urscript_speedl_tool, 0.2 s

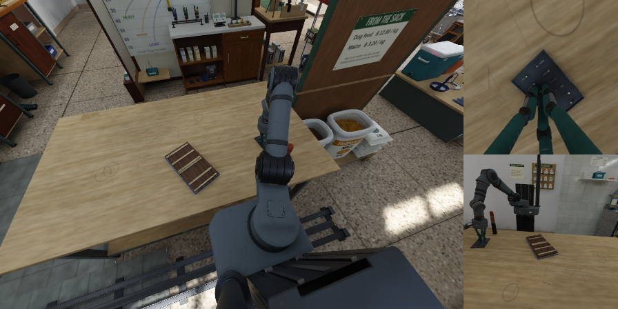R 207 784 632, 7 100 4, 87 -8 49, 12. Base. Camera 800, 0 83 56, 100 0 0

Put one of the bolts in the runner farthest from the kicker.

speedl(in_tool([0.002, -0.004, -0.001, 0.00, 0.00, 0.00]), a=5)
rq_move(255)
set_base([0.000, 0.000, 0.00])
